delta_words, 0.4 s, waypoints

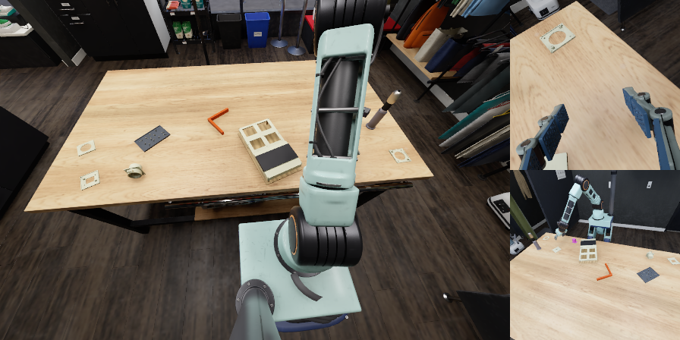R 438 583 470, 64 74 -21, -30 -1 -95, 81. Base. Camera 1425, 0 87 50, 100 0 0

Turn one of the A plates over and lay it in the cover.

R right 142 down 14 near 9 tipnear 2 ccw 18 tipright 16 open 5
